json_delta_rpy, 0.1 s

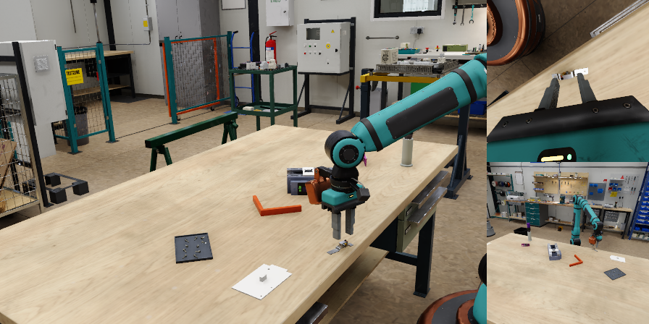R 473 239 811, -1 1 -100, 48 88 0, 35. Base. Camera 182 1325 1361, 45 -84 -30, -89 -45 -5

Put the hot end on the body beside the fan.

{"arm": {"position": {"x": 0.5, "y": -0.1, "z": -0.9}, "grip": 0.31}}
